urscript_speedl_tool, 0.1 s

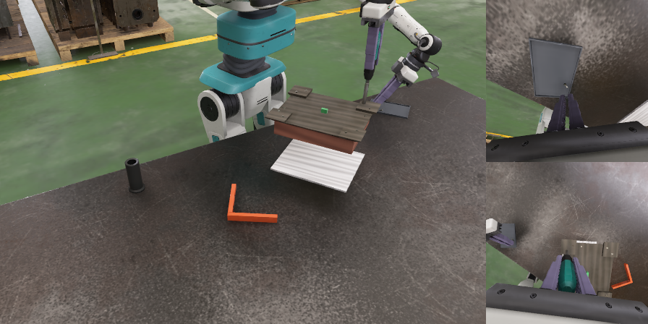R 356 480 1118, 4 100 -3, -53 0 -85, 27. L 500 760 1411, -50 86 5, -11 -1 -99, 8. Base. Camera 802, 0 59 81, 100 0 0

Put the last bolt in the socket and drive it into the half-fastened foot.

speedl(in_tool([-0.002, -0.002, -0.009, 0.08, 0.02, -1.96]), a=5) # right
rq_move(255) # right
speedl(in_tool([0.000, 0.000, 0.000, 0.00, 0.00, 0.00]), a=5) # left
rq_move(237) # left
set_base([0.000, 0.000, 0.00])
